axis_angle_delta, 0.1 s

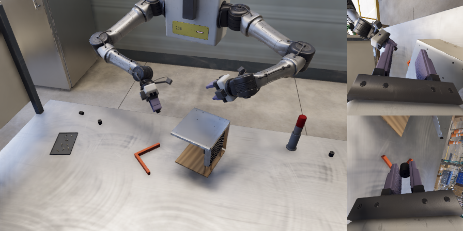R 540 44 186, 43 64 -64, 49 43 76, 19. L 473 283 312, -32 -76 -57, 3 59 -81, 46. Base. Camera 1382 562 960, -68 -35 -64, -45 89 -1

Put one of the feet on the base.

right position: -1.7 2.8 2.2; rotation: 0.74 -0.62 0.27 9.4; gripper: 0.0
left position: 0.8 -1.2 -0.2; rotation: -0.98 0.18 -0.12 8.7; gripper: 3.9
base: 0.0 0.0 0.0
